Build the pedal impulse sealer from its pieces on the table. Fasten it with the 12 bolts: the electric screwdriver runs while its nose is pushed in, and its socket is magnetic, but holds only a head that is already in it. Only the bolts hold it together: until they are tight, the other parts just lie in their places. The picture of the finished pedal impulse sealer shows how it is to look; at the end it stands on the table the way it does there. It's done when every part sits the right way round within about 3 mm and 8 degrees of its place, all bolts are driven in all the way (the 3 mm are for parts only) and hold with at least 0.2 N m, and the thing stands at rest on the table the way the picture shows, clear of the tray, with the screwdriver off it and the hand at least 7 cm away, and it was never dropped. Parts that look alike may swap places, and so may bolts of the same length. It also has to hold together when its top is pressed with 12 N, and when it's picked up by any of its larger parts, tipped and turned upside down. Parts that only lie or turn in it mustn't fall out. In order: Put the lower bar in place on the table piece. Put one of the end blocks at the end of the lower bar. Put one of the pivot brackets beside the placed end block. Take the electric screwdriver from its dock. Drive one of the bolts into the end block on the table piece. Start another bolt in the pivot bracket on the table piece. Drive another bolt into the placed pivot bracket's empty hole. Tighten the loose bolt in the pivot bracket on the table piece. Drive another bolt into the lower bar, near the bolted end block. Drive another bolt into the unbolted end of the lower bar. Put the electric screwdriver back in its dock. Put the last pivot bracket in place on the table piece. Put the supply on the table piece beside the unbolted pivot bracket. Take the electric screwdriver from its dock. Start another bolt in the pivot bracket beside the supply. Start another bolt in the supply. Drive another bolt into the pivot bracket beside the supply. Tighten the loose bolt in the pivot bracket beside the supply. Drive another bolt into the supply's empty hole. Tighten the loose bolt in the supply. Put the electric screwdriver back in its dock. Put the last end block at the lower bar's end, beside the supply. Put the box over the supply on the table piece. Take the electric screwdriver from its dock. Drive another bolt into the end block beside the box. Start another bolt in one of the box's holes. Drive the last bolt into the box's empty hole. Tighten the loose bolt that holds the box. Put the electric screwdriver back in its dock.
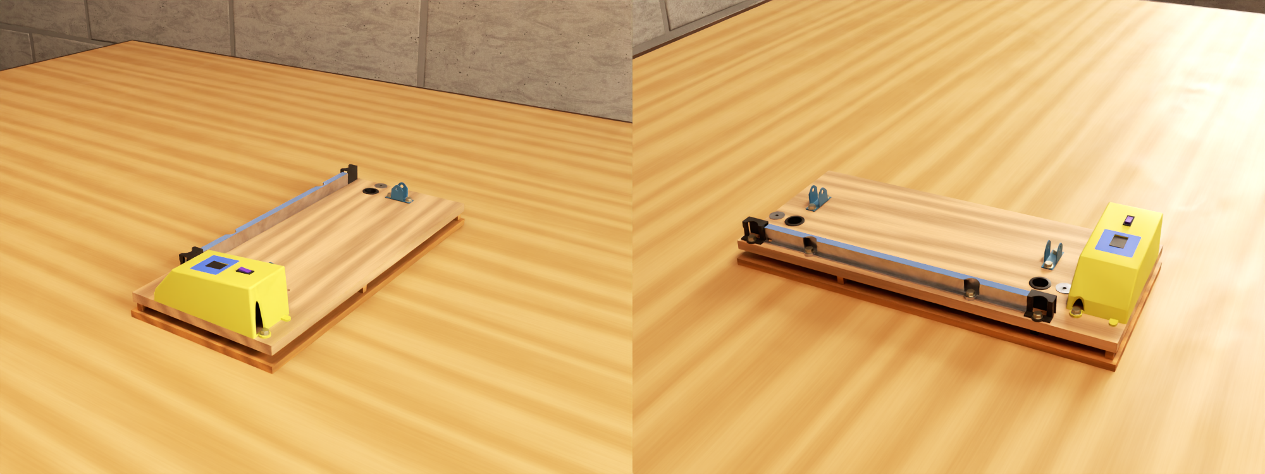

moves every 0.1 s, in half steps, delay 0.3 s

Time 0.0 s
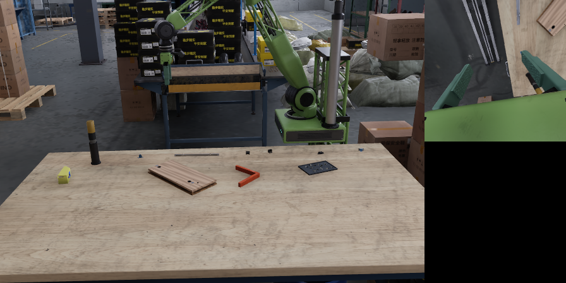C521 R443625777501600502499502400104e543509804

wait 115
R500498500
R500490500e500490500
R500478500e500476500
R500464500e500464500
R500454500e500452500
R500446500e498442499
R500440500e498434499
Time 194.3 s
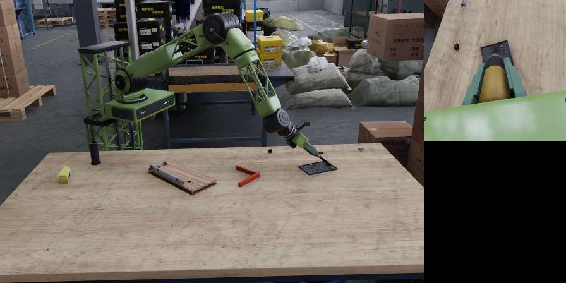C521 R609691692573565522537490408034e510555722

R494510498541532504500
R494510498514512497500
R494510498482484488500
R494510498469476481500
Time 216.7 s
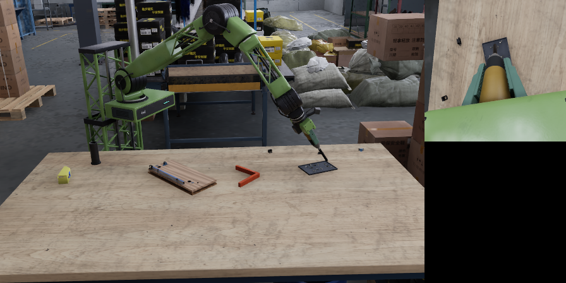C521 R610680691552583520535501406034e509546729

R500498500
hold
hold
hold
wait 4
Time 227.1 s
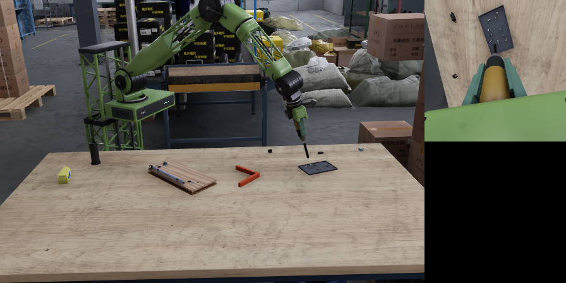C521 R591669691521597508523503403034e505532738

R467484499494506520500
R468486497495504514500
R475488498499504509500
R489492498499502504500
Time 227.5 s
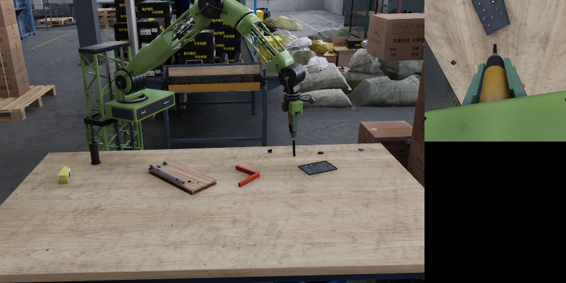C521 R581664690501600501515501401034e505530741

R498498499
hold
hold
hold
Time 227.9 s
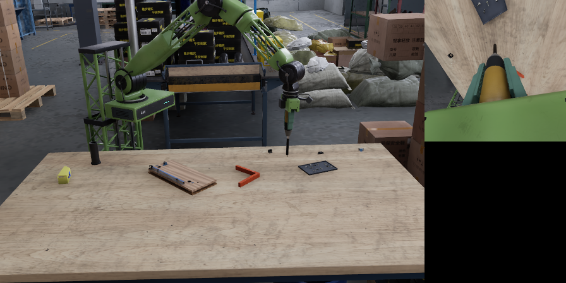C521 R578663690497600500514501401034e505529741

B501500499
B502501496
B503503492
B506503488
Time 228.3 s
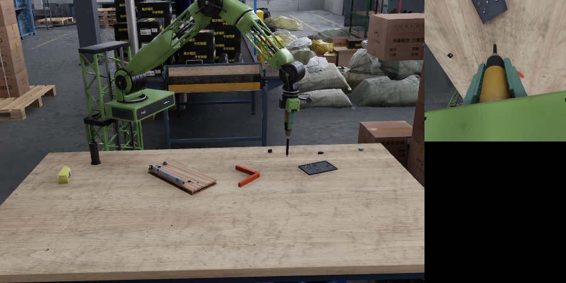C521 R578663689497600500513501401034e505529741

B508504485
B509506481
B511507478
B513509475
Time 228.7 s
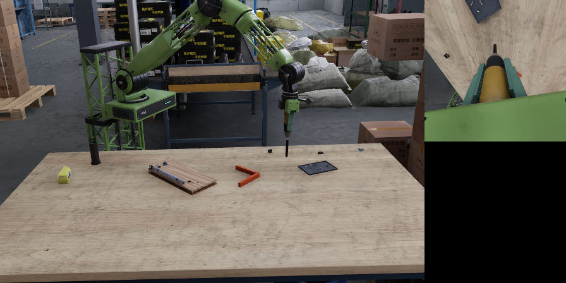C521 R576663682497600500510501401034e504529737

B515510471
B517512468
B518514465
B520516462
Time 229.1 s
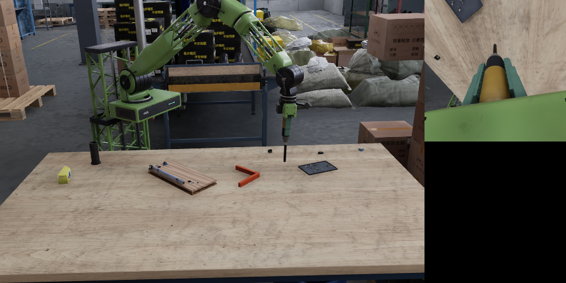C521 R571663668497600501503501400034e504529727

B522518459
B525521456
B526525454
B527528451
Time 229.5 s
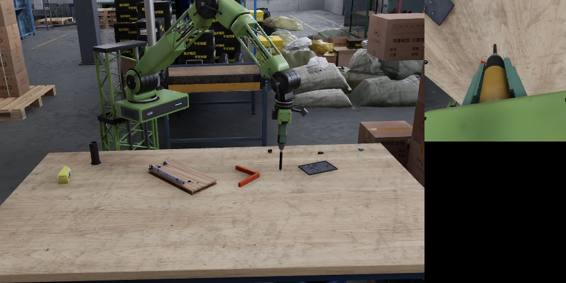C521 R563663647497600501491501400034e503529714

B528530448
B529534446
B530538444
B530542442
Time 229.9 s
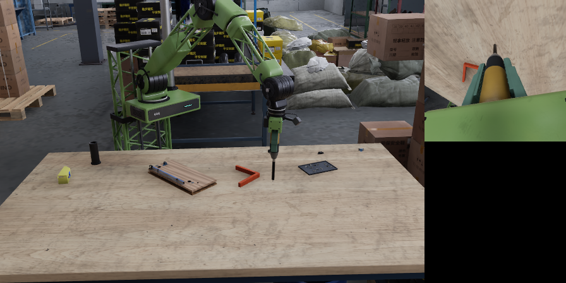C521 R551663624497600502476501403034e501529699

B529546440
B529549438
B528553437
B526557436
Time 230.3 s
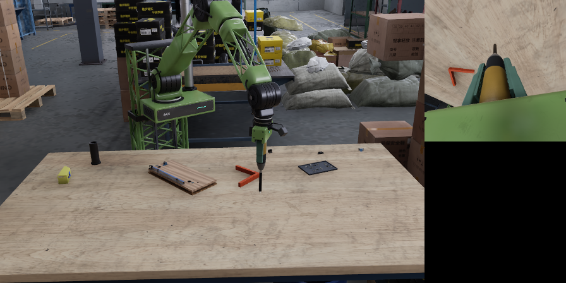C521 R533663600497600502457501410034e500529685

B525559435
B522562433
B518565432
B516568432
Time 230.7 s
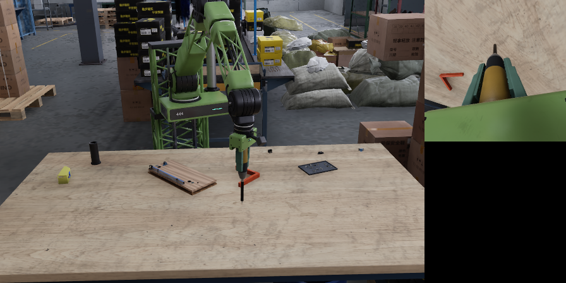C521 R517663587498600502442501419034e498529675

B513569431
B509570431
B505571431
B501571431
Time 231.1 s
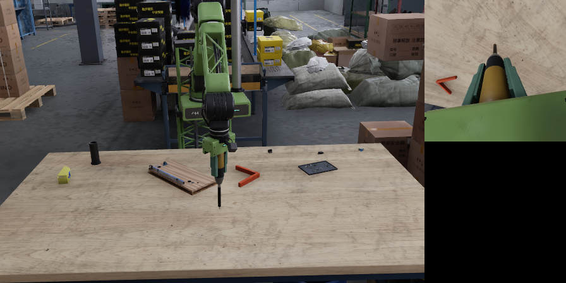C521 R493663581498600503424501435034e496529671

B498570431
B495568432
B490566433
B487564433
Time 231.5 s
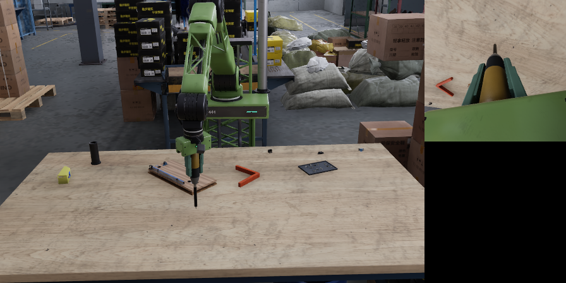C521 R472663587499600503412501452034e495529673

B485562434
B482559436
B480555437
B478551438
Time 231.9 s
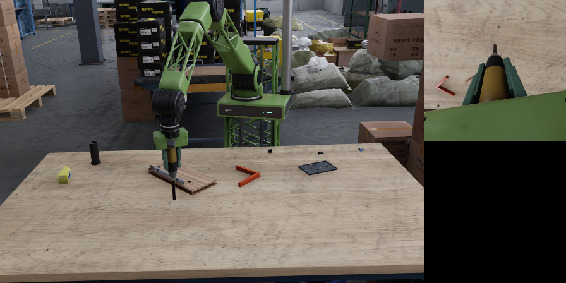C521 R456663601500600503405501469034e493529683

B477548440
B477544442
B476540444
B476536446
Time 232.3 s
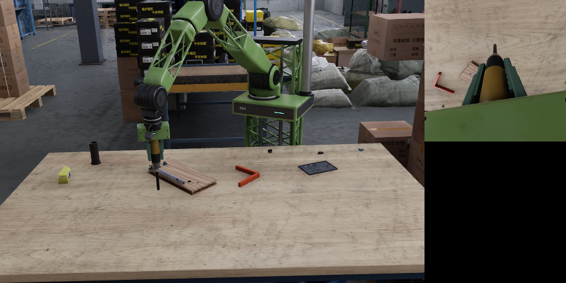C521 R438663627501600503401501490034e492529697

B476533448
B477529451
B478526454
B479523457
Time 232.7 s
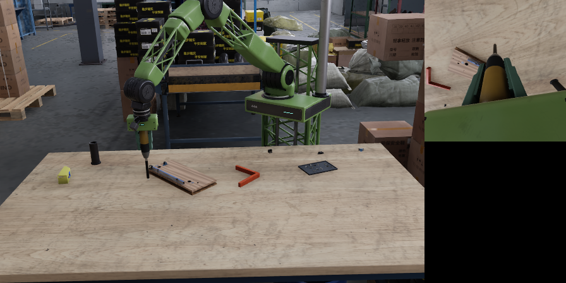C521 R427663653501600503400501506034e492529713

B481520459
B482517462
B483514465
B485512468
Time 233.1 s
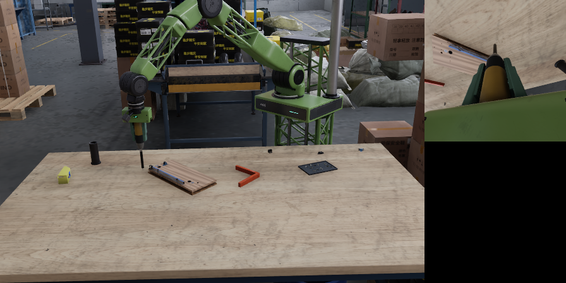C521 R419663677501600503402501519034e492529728

B487511471
B489509475
B490507479
B492505482
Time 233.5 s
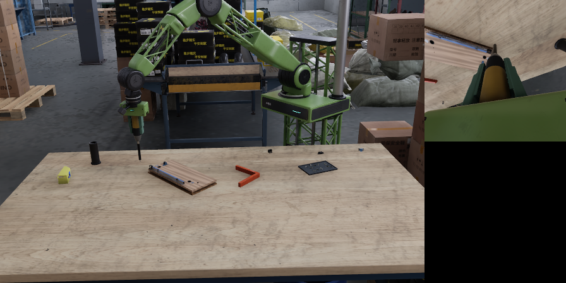C521 R414663694502600503404501528034e491529741

B493504485
B495504488
B497503492
B498501496
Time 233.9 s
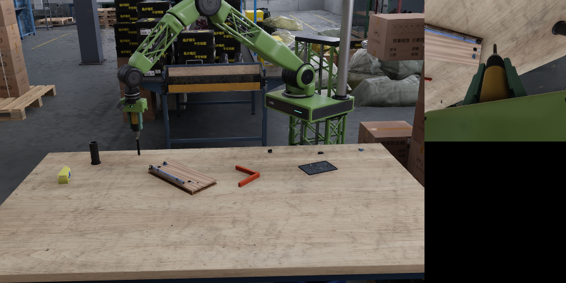C521 R411663708502600503406501534034e491529749

hold
hold
hold
hold
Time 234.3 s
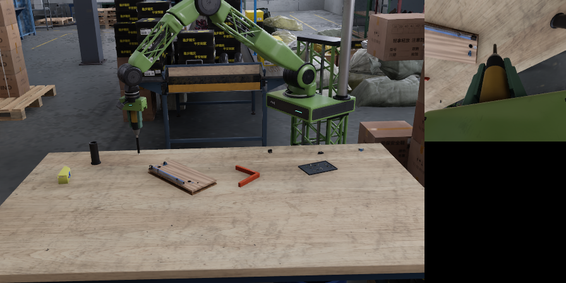C521 R411663710502600503406501535034e491529751

hold
hold
hold
hold
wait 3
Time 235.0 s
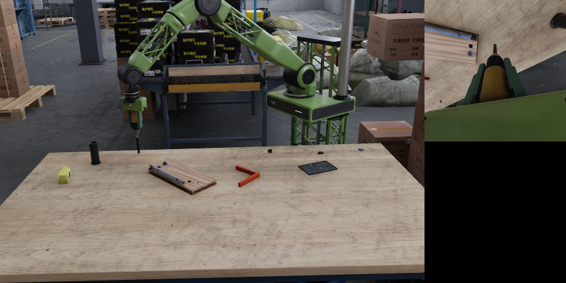C521 R411663710502600503406501535034e491529750

R503500495
R512508486500498500500
R520514477500496500500
R527518470500496500500
R530520467500496500500
R524516473
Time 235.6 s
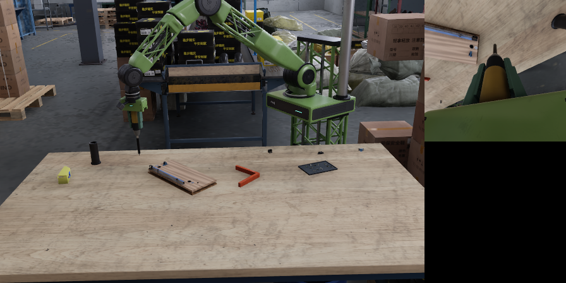C521 R413664708502600503406501534034e492529748

R516510484500498500500
R507504493
R502500497
hold
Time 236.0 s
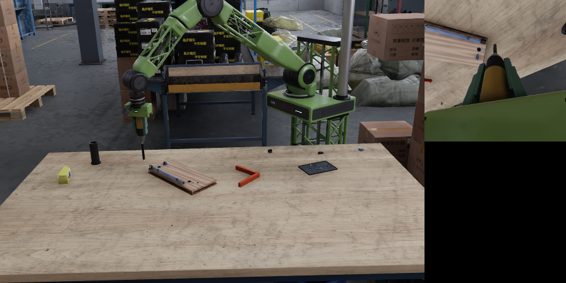C521 R418668702502600503405501531034e494530744

hold
hold
hold
hold
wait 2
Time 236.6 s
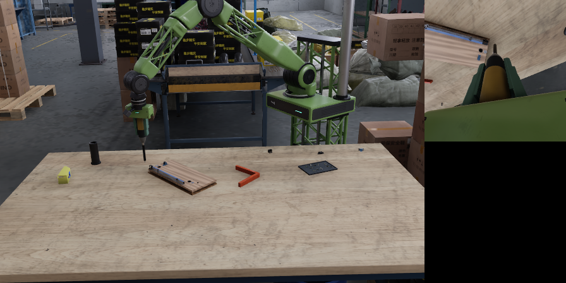C521 R419669701502600503405501531034e494530744

hold
hold
hold
hold
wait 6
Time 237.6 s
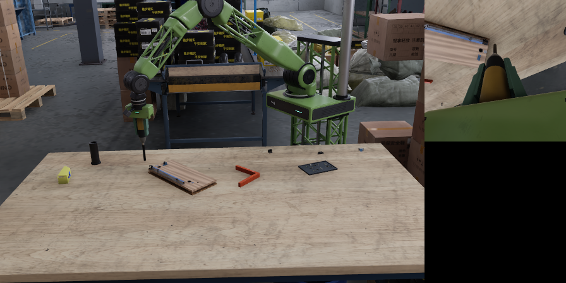C521 R419669701502600503405501531034e494530744

hold
hold
hold
hold
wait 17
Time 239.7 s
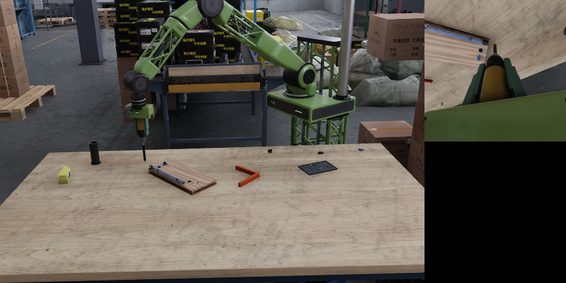C521 R419669701502600503405501531034e494530744

hold
hold
hold
hold
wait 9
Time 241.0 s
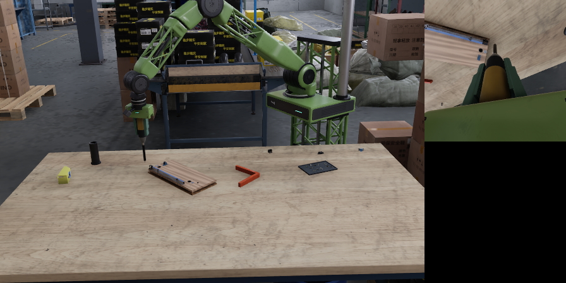C521 R419669701502600503405501531034e494530744

hold
hold
hold
hold
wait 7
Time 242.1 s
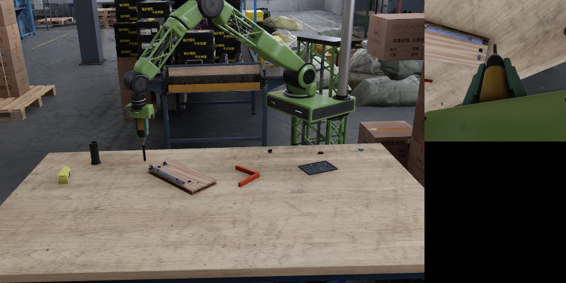C521 R419669701502600503405501531034e494530744

hold
hold
hold
hold
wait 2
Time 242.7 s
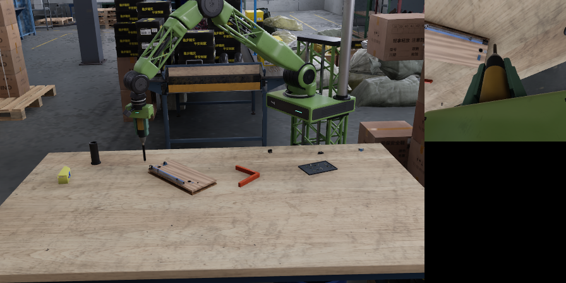C521 R419669701502600503405501531034e494530744

hold
hold
hold
hold
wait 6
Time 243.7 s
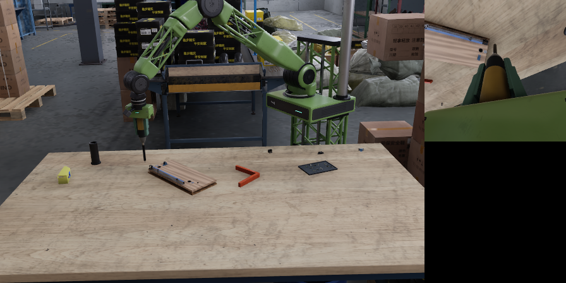C521 R419669701502600503405501531034e494530744

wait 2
R502500497
R505502493
R508504488
R513506485
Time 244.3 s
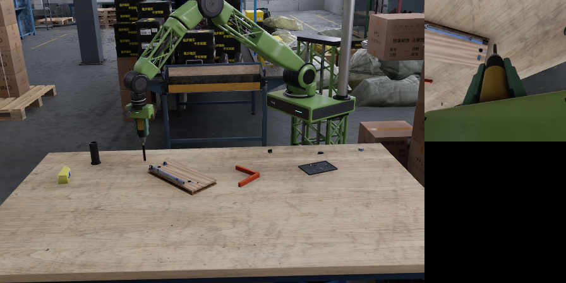C521 R419669701502600503405501531034e494531744

R515508481
R514508480
R514508483
R513508487
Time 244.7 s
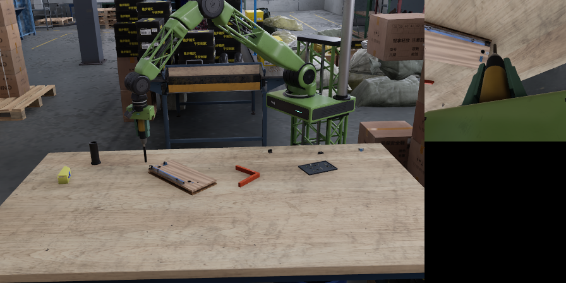C521 R421670698502600503405501531034e495531741

R512506493
R508504498
hold
R502500501
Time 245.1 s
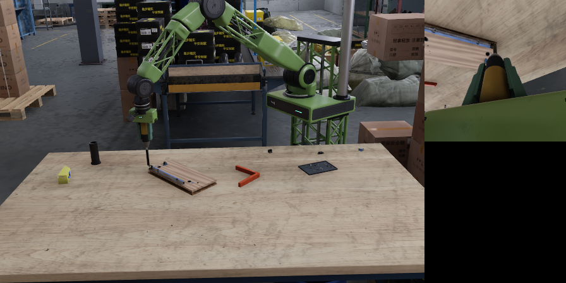C521 R424673695502600503405501531034e496532739

hold
hold
hold
hold
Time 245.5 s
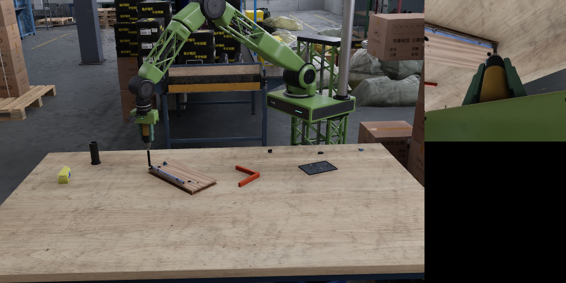C521 R425673695502600503405501531034e496532739

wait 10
R499498502
R499500502
R500502500
hold
R500500500
R500502500
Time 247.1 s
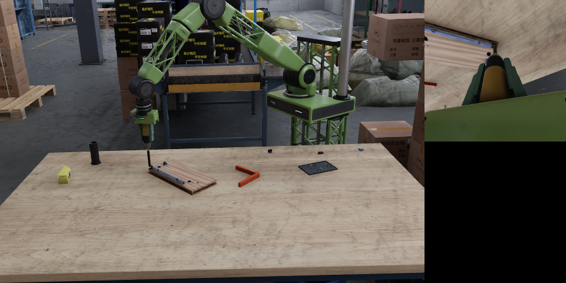C521 R425674695502600503405501531034e496532739

hold
R502502501
hold
R500502500
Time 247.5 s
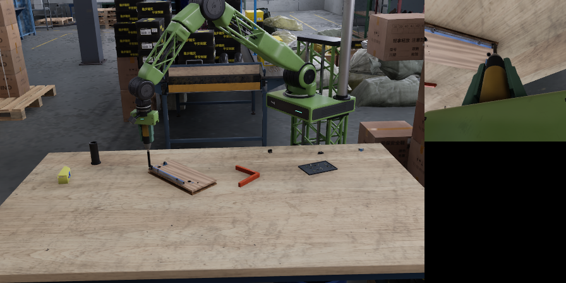C521 R425675695502600503405501531034e495533739

R500502500
R500502500
R500498500
hold
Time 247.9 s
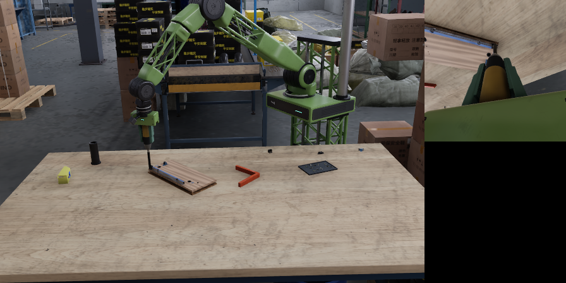C521 R425675695502600503405501531034e495533739

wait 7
R499500502
hold
hold
R501500498
R502500497
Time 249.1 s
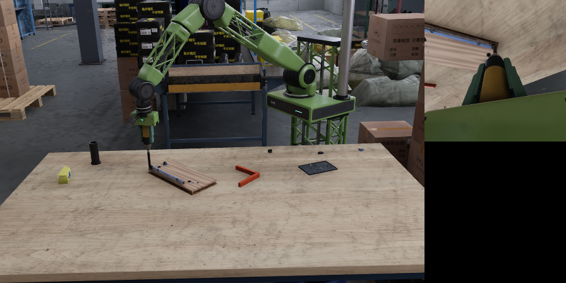C521 R425675695502600503405501531034e495533739

R504500498
R503500502
hold
R498500503
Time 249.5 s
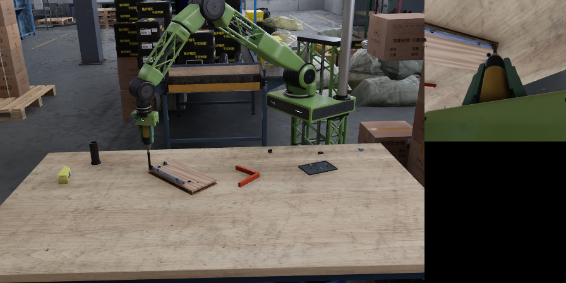C521 R425675695501600503405500531034e495533738

R496500502
hold
R497498501
hold
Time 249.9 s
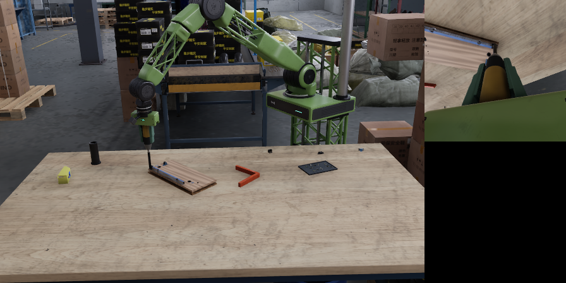C521 R425675695502600503405501531034e495533739

R498498499
R501498498
hold
hold
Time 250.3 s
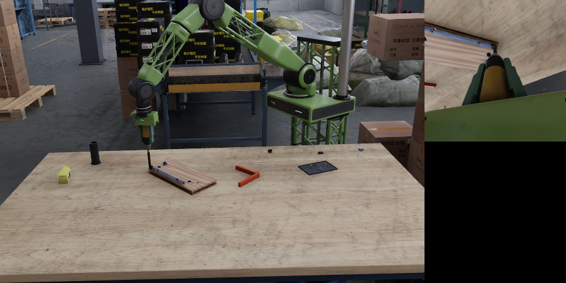C521 R425675695502600503405501531034e495533739

hold
R500500500
R500502500
R500502500
R500504500
R500506500
hold
R500506500
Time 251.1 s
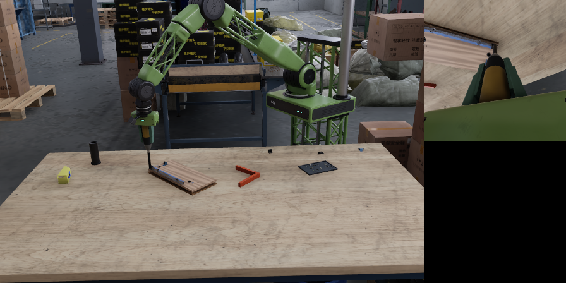C521 R425675695502600503405501531034e495533739

R500506500
R500508500
hold
hold
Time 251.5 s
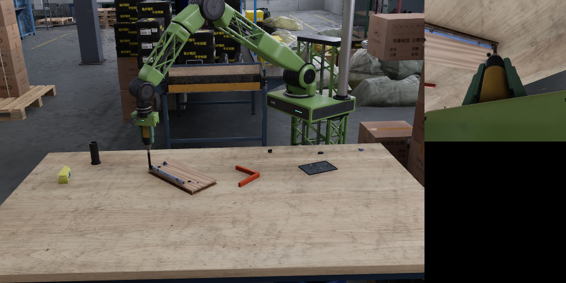C521 R425676695502600503405501531034e495533738

hold
hold
R500506500
R500508500
